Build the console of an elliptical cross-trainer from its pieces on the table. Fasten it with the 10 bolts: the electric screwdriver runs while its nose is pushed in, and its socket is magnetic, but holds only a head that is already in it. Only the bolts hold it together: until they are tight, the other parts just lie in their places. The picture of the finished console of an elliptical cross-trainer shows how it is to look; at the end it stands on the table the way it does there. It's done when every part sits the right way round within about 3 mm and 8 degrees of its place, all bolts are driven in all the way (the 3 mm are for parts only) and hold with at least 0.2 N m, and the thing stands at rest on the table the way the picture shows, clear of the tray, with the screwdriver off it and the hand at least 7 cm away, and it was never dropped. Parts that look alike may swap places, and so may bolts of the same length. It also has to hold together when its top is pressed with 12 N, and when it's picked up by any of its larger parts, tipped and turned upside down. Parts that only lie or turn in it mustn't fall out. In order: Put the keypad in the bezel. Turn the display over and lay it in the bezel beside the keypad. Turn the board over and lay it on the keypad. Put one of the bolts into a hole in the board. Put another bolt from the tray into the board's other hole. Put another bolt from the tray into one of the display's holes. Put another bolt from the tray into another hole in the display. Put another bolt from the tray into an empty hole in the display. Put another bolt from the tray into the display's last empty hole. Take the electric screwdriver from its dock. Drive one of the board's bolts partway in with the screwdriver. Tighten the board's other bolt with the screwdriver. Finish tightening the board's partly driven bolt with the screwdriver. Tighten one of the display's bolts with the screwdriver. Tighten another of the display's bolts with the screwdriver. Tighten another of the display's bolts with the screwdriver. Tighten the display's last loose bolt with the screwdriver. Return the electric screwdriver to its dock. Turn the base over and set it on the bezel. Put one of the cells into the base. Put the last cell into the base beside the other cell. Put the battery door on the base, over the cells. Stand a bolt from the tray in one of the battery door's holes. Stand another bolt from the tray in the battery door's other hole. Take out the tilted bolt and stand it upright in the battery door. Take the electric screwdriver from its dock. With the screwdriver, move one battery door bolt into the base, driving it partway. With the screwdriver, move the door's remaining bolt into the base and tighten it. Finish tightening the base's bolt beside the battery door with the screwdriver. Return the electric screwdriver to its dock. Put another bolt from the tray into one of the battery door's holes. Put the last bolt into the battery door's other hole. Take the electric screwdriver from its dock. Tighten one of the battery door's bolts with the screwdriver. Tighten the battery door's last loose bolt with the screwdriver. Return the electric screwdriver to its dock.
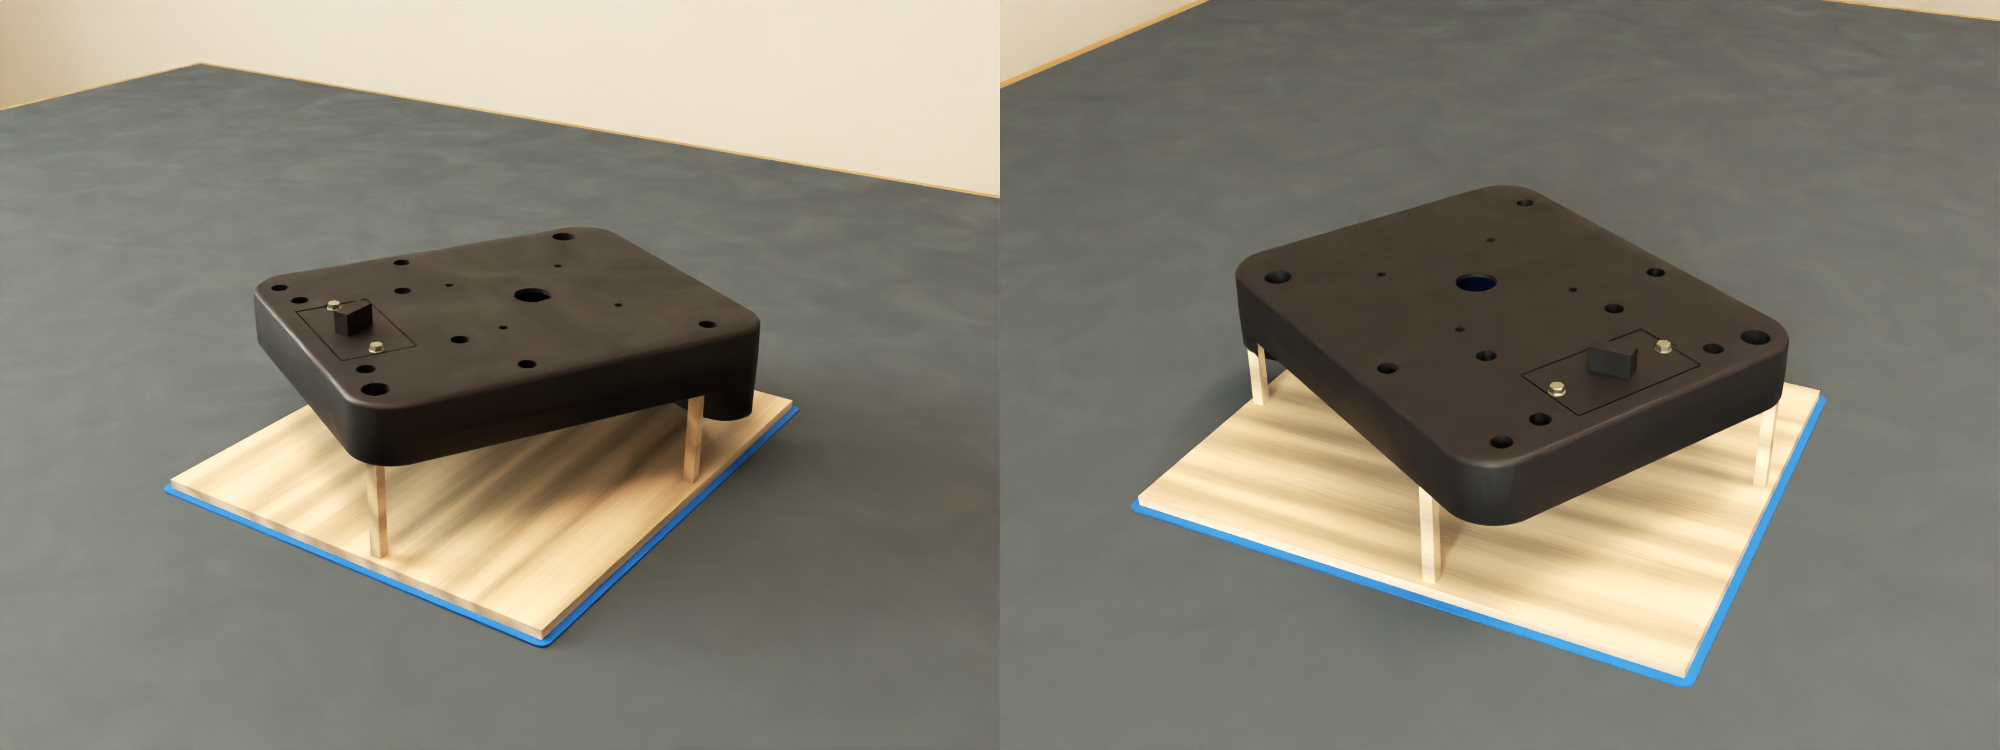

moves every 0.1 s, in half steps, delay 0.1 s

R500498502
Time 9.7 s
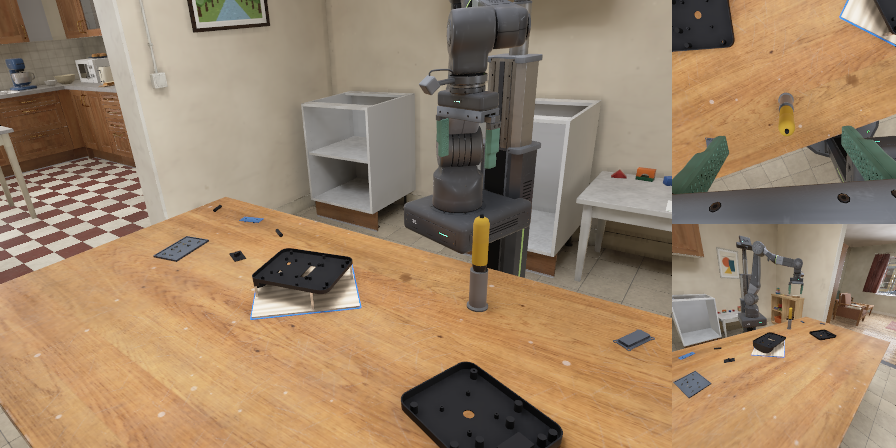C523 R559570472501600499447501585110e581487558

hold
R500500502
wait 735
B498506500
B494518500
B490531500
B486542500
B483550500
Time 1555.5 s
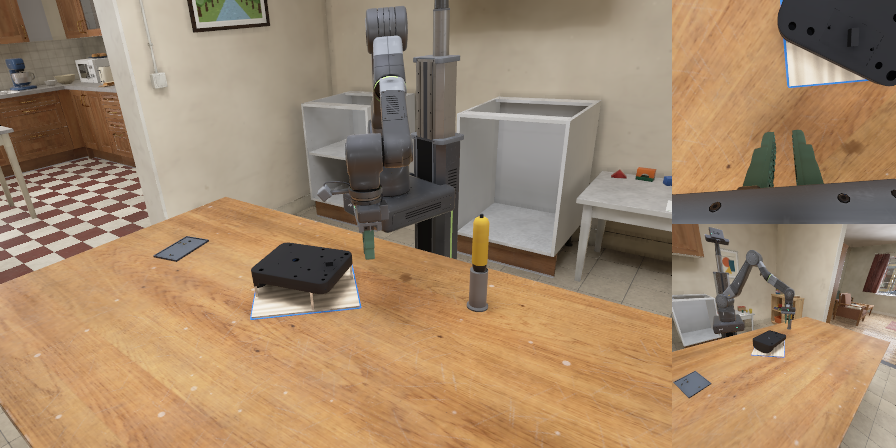C523 R510624483500600500494500600016e531511554

R495476509
R485478516
R460490536500502500505
R436504559
R425510567500502500500
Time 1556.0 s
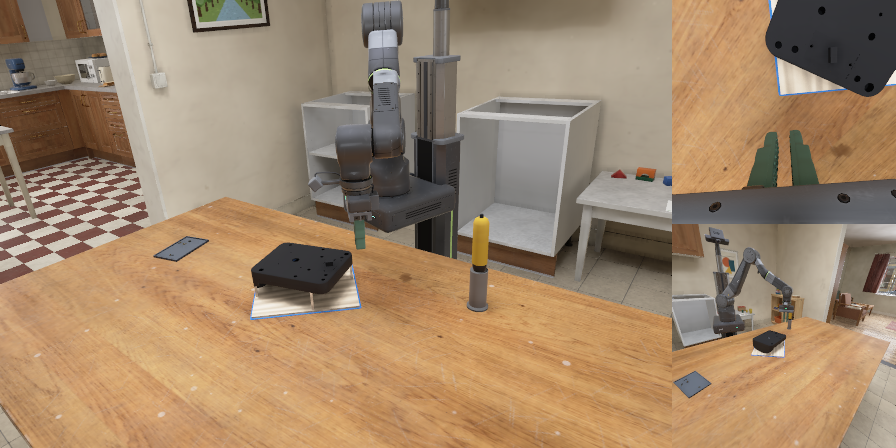C523 R504620488500600500494500600011e529507558

R423508565500502500500
R422506563500502500500
R420504563500502500500
R417504564
R415504566500502500500
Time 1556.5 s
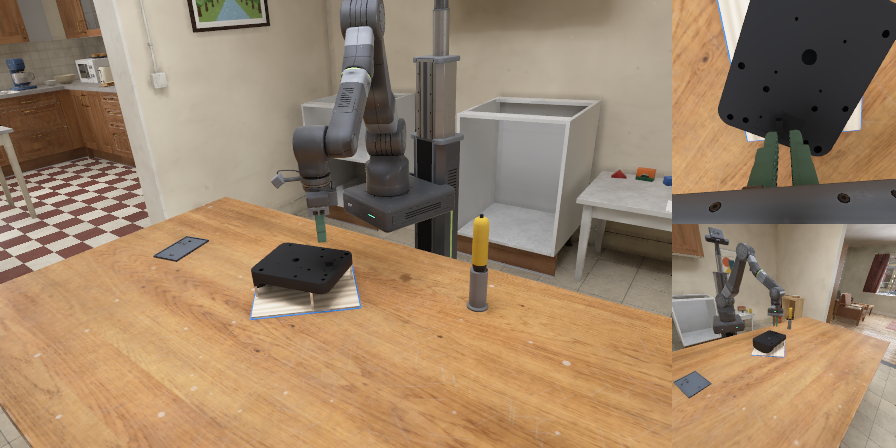C523 R481622506501600499496501600011e518504565

R417506568
R418508572500502502500
R420506571
R423506569502502500500
R423510567502504500500
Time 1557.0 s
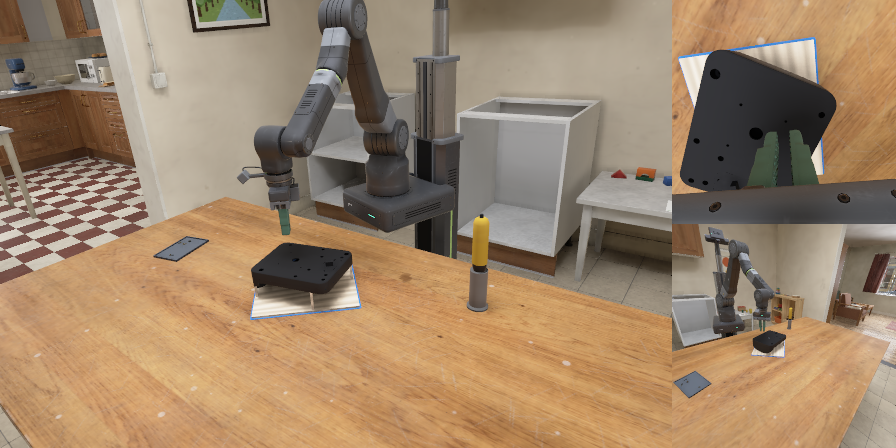C523 R458624524500600499498501600011e506502572

R421512567
R421510567500502502500
R419508566
R417506566500502500500
R417506566
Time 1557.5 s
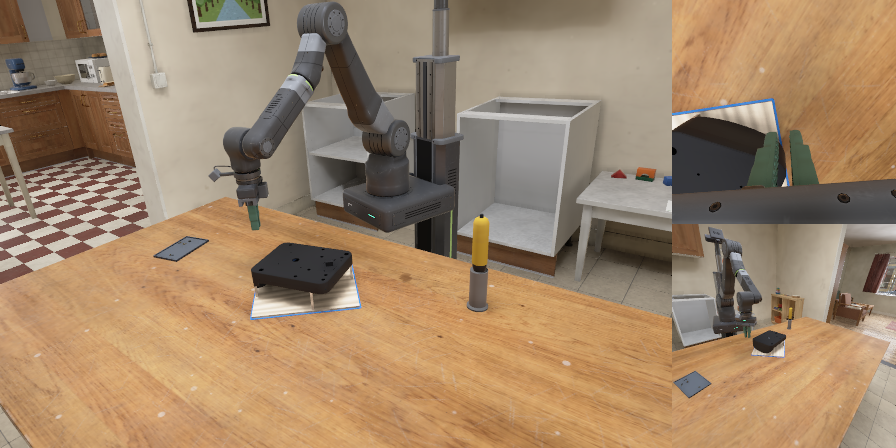C523 R435627543500600499500501600011e493505578

R417506564502502500500
R417508564
R419508564500502502500
R419506564500504502500
R419504566
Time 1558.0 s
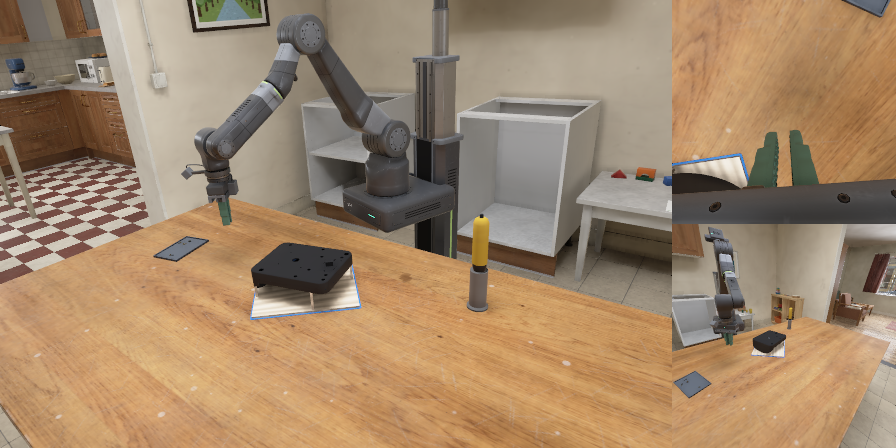C523 R412630560500600499502501600011e478510584

R418506570500502500500
R418506570
R419508568500502502500
R421518567
R424528563502502500500
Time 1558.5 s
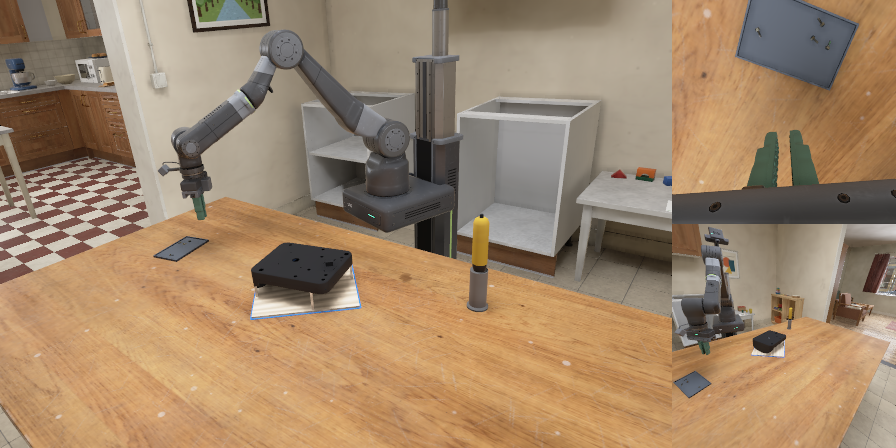C523 R388632579500600498504502600011e463518593

R431544554502504500500
R438556545
R454560537
R469554528500502502500
R483538518
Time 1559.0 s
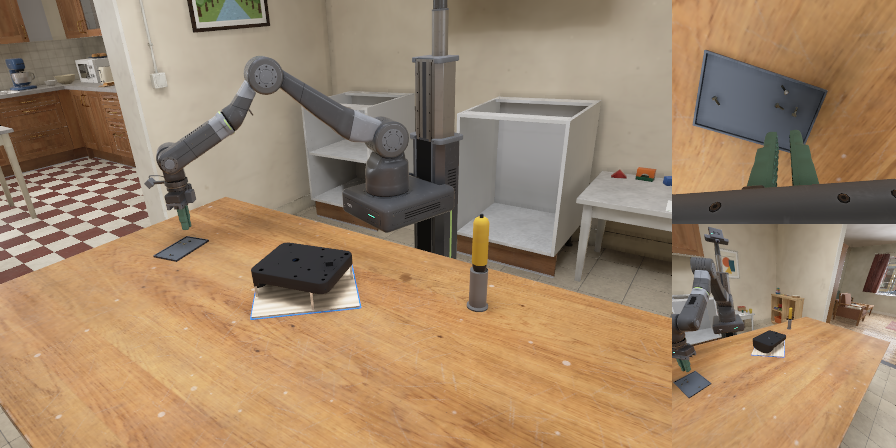C523 R371646592501600499506501600011e448534598

R491520509
R497506504
hold
hold
hold
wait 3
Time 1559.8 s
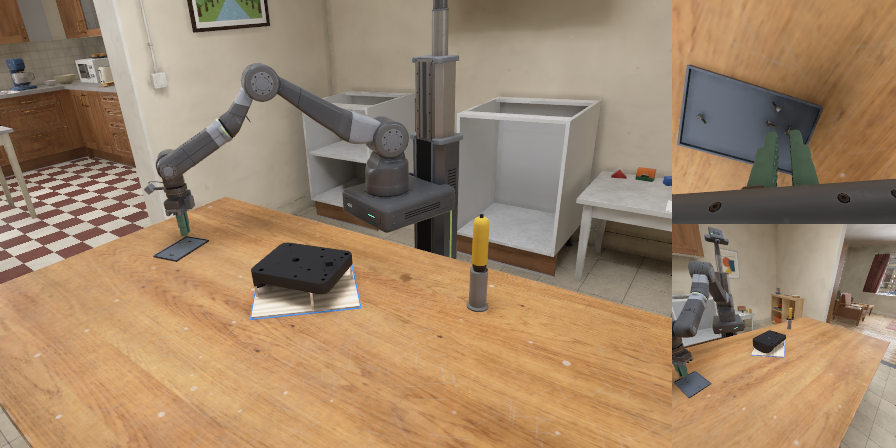C523 R369651594500600499507501600011e445539599

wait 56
R506506501
R514520502
R520526503
R518524503
R512520502
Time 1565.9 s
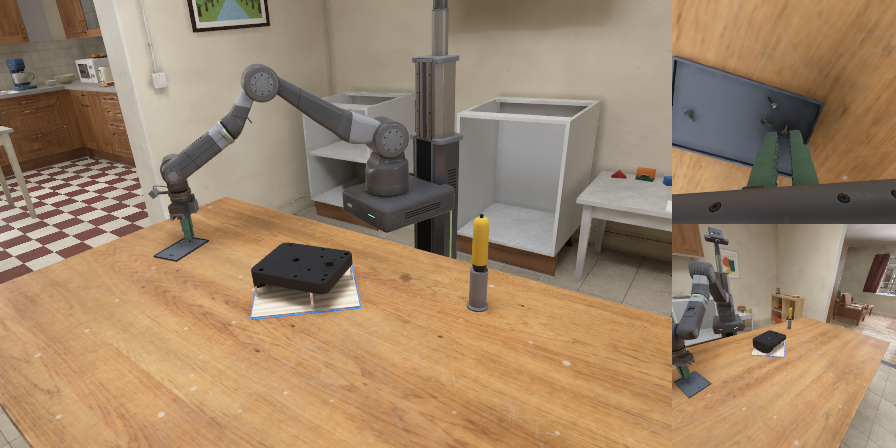C523 R372655595500600499507501600011e445539599

R506516501
R504508501
hold
R502498500
R502498500500500500497
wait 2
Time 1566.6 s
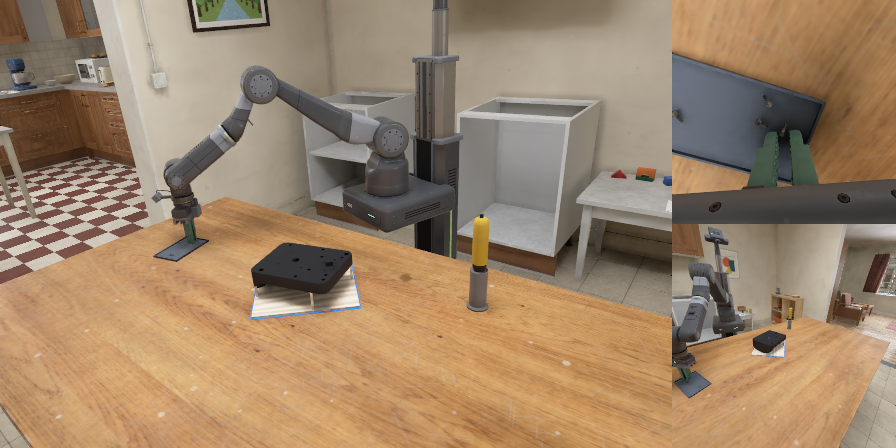C523 R372658595500600499507501600011e444541599

hold
R502498500500500500497
hold
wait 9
R502496498
R502488498
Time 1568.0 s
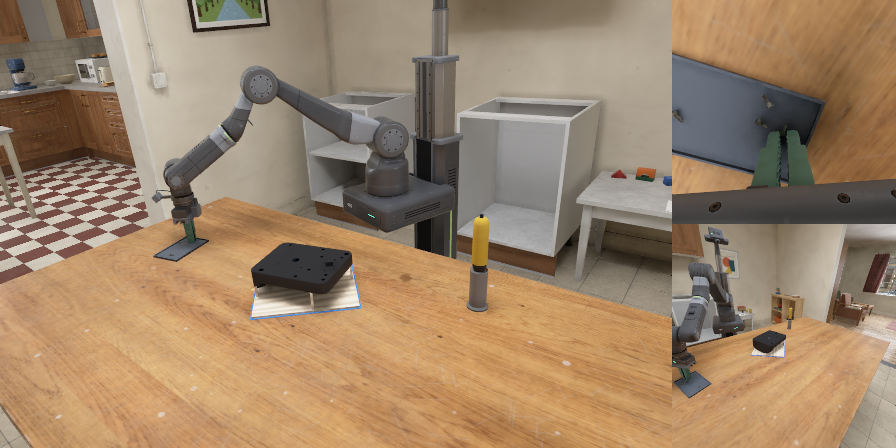C523 R372658595500600499507501600006e444541599

R505482497
R509492495
R511504496
R507508497
R503506496500500500505
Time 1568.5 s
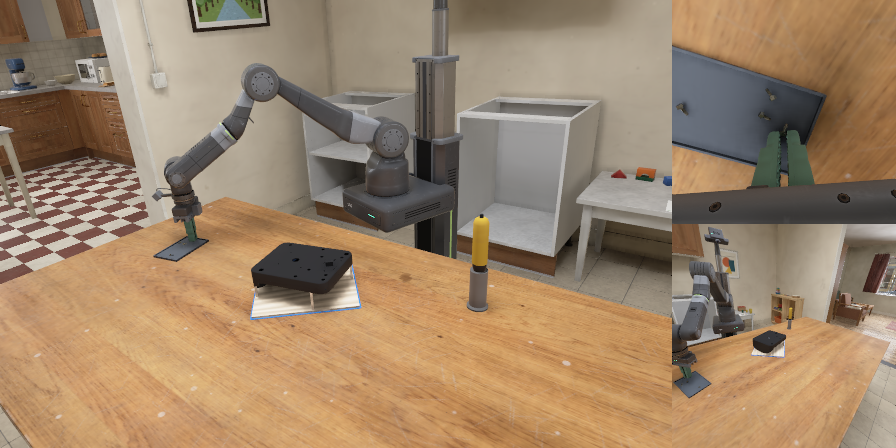C523 R374657595500600499507501600006e445539598

R502504498
hold
hold
hold
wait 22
R502498500500504500500
